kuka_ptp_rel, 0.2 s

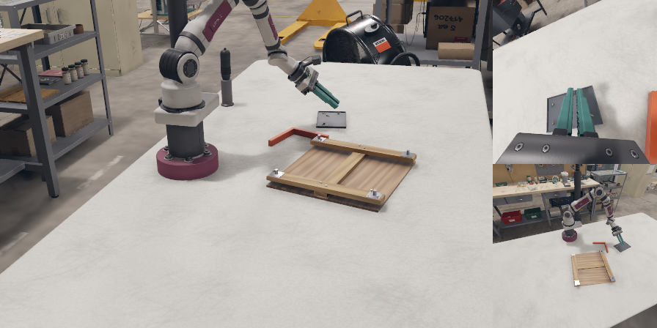R joints -65 47 106 -119 39 -10, 334 420 835, 70 27 -67, -6 -90 -42, 6. Camera 624 -1317 1419, -30 86 -41, 95 31 -4

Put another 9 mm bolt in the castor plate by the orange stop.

PTP_REL {A1 0.05, A2 -1.50, A3 0.42, A4 6.37, A5 0.43, A6 5.61}
GRIP(0.3)
